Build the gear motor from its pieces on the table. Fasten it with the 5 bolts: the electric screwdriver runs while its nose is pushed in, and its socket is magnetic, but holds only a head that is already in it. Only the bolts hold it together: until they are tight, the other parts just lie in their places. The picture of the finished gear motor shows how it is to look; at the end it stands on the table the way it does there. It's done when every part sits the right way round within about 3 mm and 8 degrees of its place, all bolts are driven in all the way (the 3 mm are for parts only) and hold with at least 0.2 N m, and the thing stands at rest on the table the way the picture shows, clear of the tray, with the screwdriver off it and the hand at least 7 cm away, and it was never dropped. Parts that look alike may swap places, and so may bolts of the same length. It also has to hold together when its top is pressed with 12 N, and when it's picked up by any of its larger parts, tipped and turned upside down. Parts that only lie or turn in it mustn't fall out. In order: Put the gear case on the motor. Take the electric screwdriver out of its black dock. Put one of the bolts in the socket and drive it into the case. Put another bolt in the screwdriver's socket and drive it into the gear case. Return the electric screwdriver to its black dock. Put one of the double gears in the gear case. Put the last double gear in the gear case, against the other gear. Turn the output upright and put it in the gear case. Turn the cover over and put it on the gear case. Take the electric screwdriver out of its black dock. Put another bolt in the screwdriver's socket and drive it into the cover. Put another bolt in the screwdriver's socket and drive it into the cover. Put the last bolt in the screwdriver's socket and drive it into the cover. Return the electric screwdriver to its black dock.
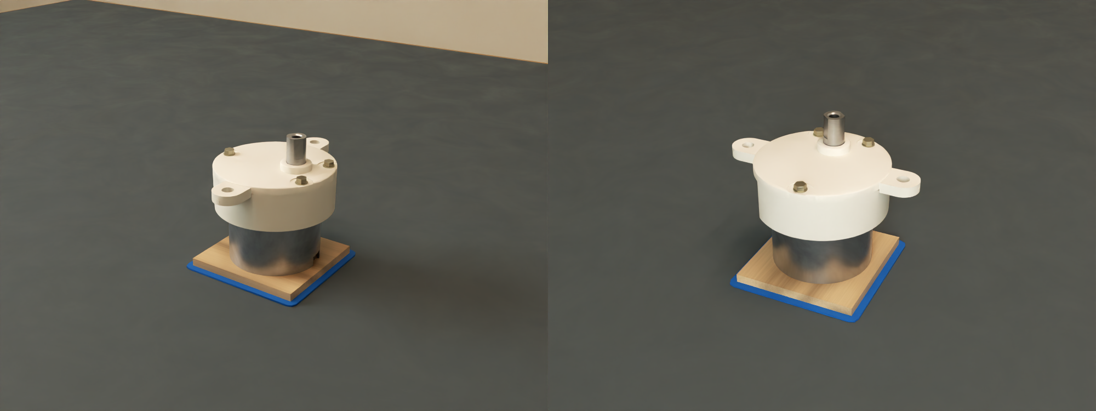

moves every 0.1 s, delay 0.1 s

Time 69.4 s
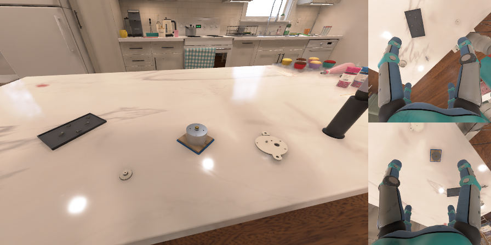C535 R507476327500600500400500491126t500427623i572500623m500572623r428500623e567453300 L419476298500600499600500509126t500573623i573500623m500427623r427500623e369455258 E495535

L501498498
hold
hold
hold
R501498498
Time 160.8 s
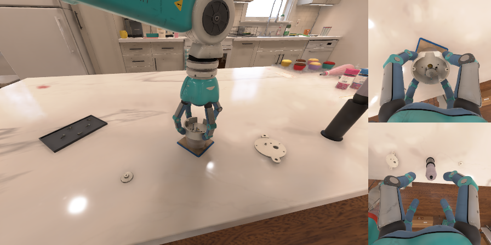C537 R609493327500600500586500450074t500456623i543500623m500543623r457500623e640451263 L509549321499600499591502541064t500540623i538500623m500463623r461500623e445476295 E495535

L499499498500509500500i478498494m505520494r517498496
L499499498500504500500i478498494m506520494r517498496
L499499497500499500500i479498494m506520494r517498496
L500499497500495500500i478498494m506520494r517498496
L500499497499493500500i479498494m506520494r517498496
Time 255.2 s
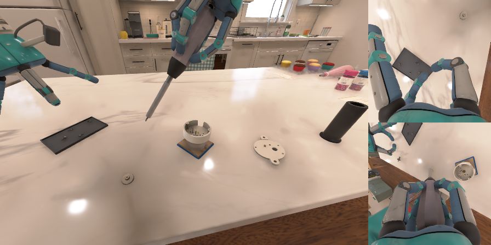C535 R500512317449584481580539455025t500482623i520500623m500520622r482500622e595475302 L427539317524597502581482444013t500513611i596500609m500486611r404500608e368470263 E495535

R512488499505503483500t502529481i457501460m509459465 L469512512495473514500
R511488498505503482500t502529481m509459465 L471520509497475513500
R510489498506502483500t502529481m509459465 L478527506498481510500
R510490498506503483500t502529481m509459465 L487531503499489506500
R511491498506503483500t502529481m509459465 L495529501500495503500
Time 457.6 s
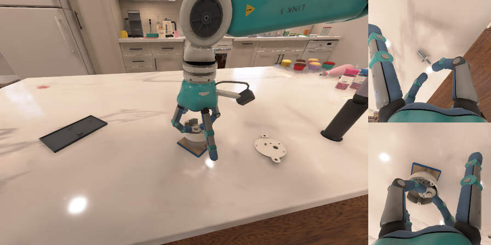C537 R508548317500600504406501466020t500482611i588500616m500516611r415500617e578482307 L393549274500600497598499481017t500515611i596500608m500485611r404500609e354462224 E495535

Ri504500497r494500496
Rr495500496
Rt500501499i503500497r495500496
Ri502500498
Ri502500498r499500499
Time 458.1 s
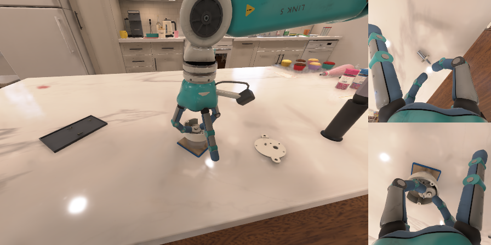C537 R508548317500600504406501466020t500482611i592500612m500516611r408500612e578482307 L393549274500600497598499481017t500515611i596500608m500485611r404500609e354462224 E495535

Rr499500499
hold
Rr501500500
Ri504500497r501500500
Ri502500498
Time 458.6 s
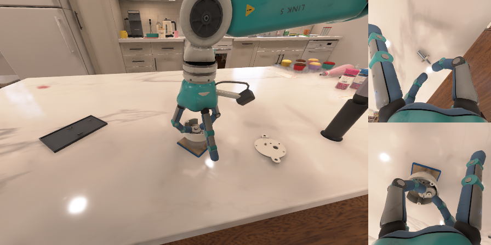C537 R507548317500600504406501466020t500482611i590500614m500516611r407500611e578482307 L393549274500600497598499481017t500515611i596500608m500485611r404500609e354462224 E495535

Rt500500501i499500500m500500501r499500500
Rt500498500i499500501m500502500r500500501
Rt500497500m500503500r499500500
hold
Rt500499500
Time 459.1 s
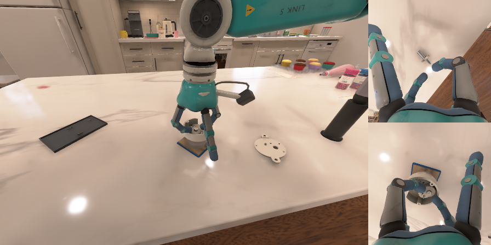C537 R508548317500600504406501466022t500481611i589500615m500516610r407500611e578482307 L393549274500600497598499481017t500515611i596500608m500485611r404500609e354462224 E495535

Rm500503501
hold
R500495500m500503501
R500490500
R499484499t500495500i502500498m500507501r499500499
R499478498i504500497m500506500r498500498
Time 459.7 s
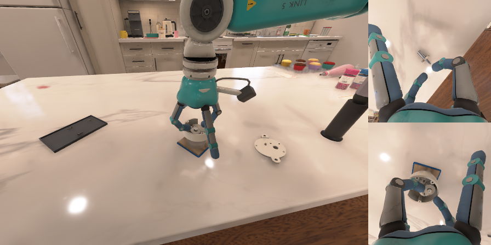C537 R508546317500600504406501466027t500479611i590500614m500520611r407500611e579481307 L393549274500600497598499481017t500515611i596500608m500485611r404500609e354462224 E495535

R500476498t500493500m500507500
R500477499m500505500r497500497
R501484499i503500497
Ri503500497
R500497500i503500497
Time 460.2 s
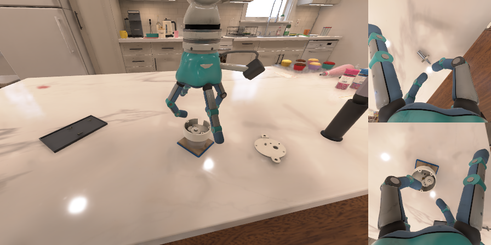C537 R508537317500600504406501466043t500472611i593500612m500528611r407500612e579476308 L393549274500600497598499481017t500515611i596500608m500485611r404500609e354462224 E495535

Ri502500498
hold
Ri502500498
Ri502500498
hold
hold
Ri504500497
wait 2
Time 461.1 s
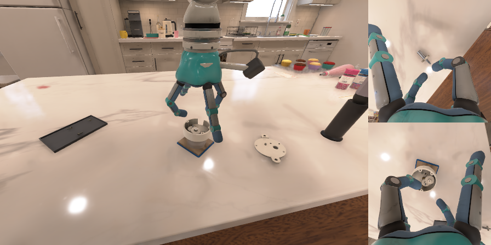C537 R507536317500600504406501466044t500471611i590500614m500528611r407500612e579476308 L393549274500600497598499481017t500515611i596500608m500485611r404500609e354462224 E495535

Ri503500497
Ri503500497
R500498499i503500497
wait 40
Rt500499501m500501501
Rt500493506m500508506
Rt500482511m500522512
Rt500467511m500533511
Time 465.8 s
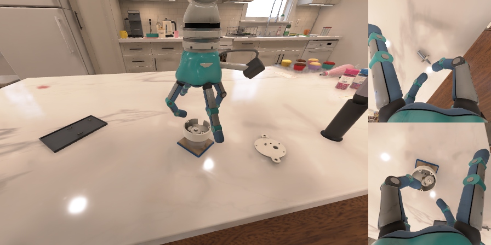C537 R507536317500600504406501466048t500469613i593500611m500530613r407500612e579476308 L393549274500600497598499481017t500515611i596500608m500485611r404500609e354462224 E495535

Rt500466506m500535505
Rt500475501m500524500
hold
hold
Rt500499499
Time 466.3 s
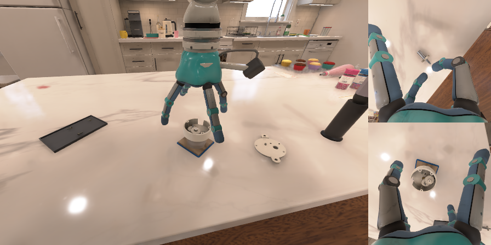C537 R507536317500600504406501466126t500428624i593500611m500572623r407500612e579476308 L393549274500600497598499481017t500515611i596500608m500485611r404500609e354462224 E495535

hold
hold
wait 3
Rt500502500m500498500
R500499500500494500500t500506502i503500498m500492503
R500499500500486499500t500518504i501500500m500475505r499500499
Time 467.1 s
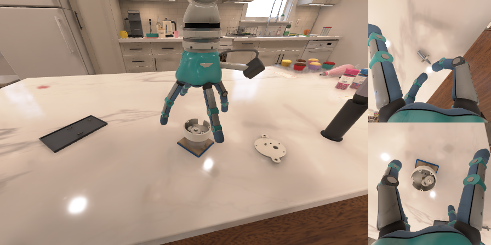C537 R507536317500600504406501466126t500428623i593500611m500572623r407500612e579476308 L393549274500600497598499481017t500515611i596500608m500485611r404500609e354462224 E495535

R500499500500478499500t500528503i497500502m500459503r502500501
R500500499500472499500t500536500i494500505m500447495r504500503
R501500500500470499500t500524497i493500505m500464492r505500504
R501500500500468499500t500488498i504500497m500512496r495500496
R501500500500468499500t500480498i505500496m500534500r494500495
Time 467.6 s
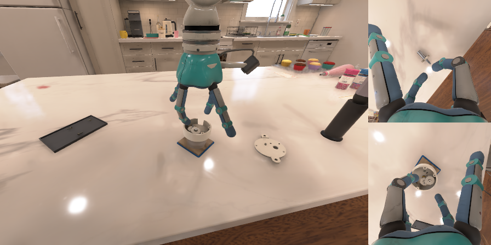C537 R507537317500600503428502431040t500466626i588500615m500520624r413500616e579475308 L393549274500600497598499481017t500515611i596500608m500485611r404500609e354462224 E495535

R501500499500468499500t500489498i507500495m500523501r495500496
R500500500499467499500t500498498i504500496m500514499r497500497e499495500
R500500500499467499500i503500497m500501499r493500494
R500500499500468499500t500501500m500497499
R501501498500468500500t500512499i499500501m500482497r495500496
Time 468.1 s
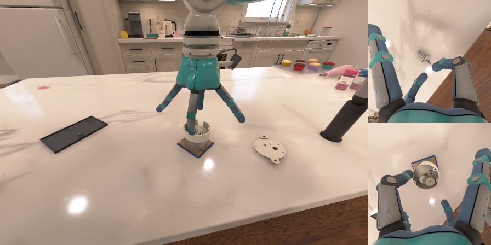C537 R508539317500600502486502401083t500450623i595500609m500547624r408500613e579474308 L393549274500600497598499481017t500515611i596500608m500485611r404500609e354463224 E495535

R500500499500467500500t500522496i496500504m500469492r501500500
R500499500500467499500t500532491i495500504m500459483r504500503
R500499500500467499500t500528490i495500504m500467484r505500504
R501500500499468500500t500495504i504500497m500513507r495500496
R502500500499468500500t500486507
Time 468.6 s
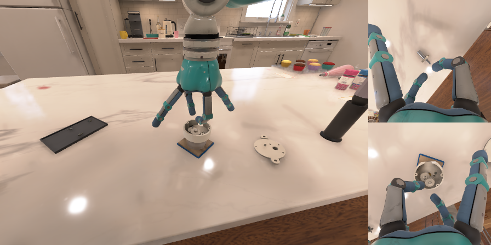C537 R508540317500600502540502409011t500483616i591500613m500507610r409500613e578473308 L393550274500600497598499481017t500515611i596500608m500485611r404500609e354463224 E495535

R501500500500468500500t500490506m500519511
R500500500500467500500t500500501r498500498
R500500500500467500500t500496502
R500499499500468500500t500476500m500496500
R500499499500469499500t500485499m500495500
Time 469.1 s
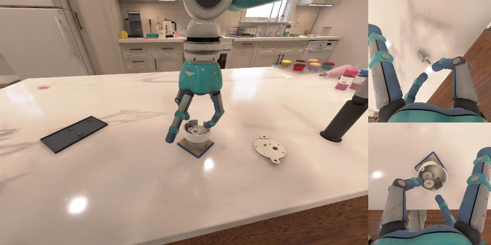C537 R508541318500600501588501453044t500469624i596500609m500526623r404500609e579473308 L393549274500600497598499481017t500515611i596500608m500485611r404500609e354463224 E495535

R500499499500472499500t500500498
R500499499499477500500t500512499m500495500
R500499500499486500500t500512500m500495500
R500499500500495500500t500512500m500495500
Rt500512500m500497500
